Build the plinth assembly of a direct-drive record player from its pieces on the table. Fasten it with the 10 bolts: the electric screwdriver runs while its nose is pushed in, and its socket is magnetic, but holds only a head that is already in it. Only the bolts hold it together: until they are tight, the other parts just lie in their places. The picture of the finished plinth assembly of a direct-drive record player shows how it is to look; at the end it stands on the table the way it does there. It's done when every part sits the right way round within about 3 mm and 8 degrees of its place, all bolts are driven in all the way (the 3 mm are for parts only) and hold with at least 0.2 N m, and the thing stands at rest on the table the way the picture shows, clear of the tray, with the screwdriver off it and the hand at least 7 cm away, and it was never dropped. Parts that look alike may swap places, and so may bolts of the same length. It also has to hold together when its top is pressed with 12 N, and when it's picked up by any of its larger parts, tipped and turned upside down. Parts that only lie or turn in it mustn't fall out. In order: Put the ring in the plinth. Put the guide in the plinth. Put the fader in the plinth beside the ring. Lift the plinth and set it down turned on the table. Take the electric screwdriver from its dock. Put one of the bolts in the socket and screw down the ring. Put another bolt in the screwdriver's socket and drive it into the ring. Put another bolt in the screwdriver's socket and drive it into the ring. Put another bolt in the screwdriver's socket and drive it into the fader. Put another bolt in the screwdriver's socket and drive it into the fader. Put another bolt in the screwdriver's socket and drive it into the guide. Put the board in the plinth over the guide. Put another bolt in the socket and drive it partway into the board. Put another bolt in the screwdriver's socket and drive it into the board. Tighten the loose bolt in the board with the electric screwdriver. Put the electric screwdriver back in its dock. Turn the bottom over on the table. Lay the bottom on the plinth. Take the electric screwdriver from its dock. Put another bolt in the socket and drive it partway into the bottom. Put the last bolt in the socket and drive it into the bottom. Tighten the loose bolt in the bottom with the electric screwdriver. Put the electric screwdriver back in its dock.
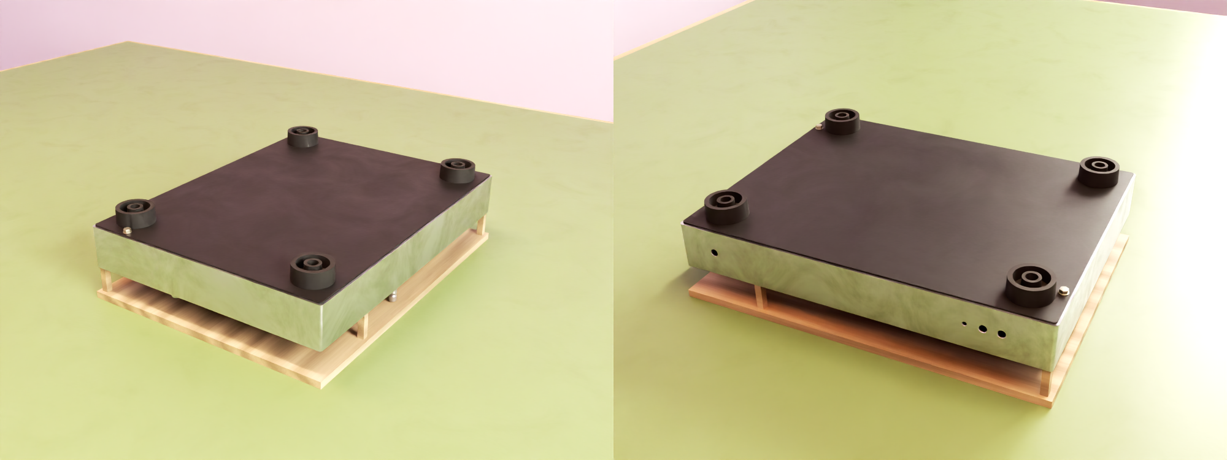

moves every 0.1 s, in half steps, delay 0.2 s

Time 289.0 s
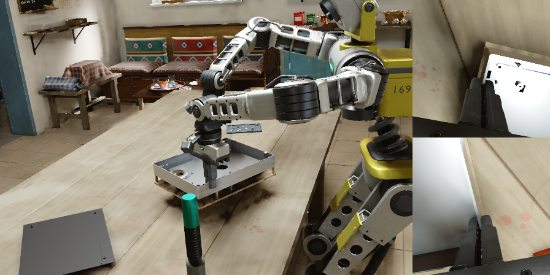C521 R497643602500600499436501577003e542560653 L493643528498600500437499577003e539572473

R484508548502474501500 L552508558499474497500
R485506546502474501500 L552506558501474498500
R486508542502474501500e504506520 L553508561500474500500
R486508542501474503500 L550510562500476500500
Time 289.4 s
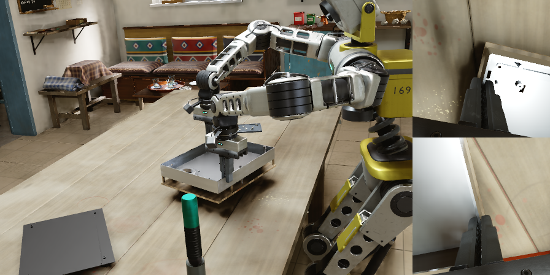C521 R494645613500600499422500563003e543564660 L505645540498600500422499563003e535571477

R488508539500476500500 L545510559501478498500
R490508531500480500500 L537510551499480497500
R491508518499486502500 L525510536498486499500
R496512509499492502500 L517512519500492500500
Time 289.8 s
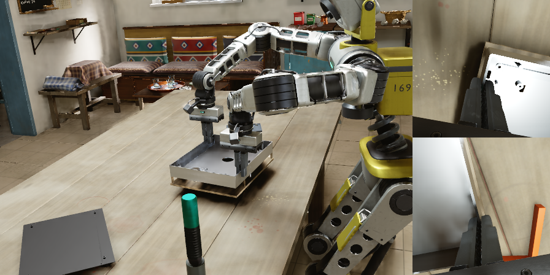C521 R491648623500600499412501547003e544566664 L515648553498600500412498547003e529570485

R499516502 L509518509
R498520499499498502500 L503522504
R499518497 L502518501499500497500
R501514498 L503512499
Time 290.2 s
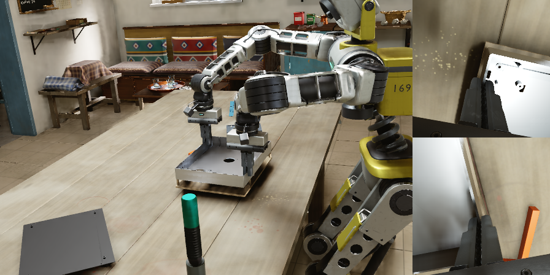C521 R490652626500600499408500540003e544570665 L519652558498600499409498541003e526573491

R501508498499500502500 L503508499
R501506498 L503508499500500500500
R499504497
hold
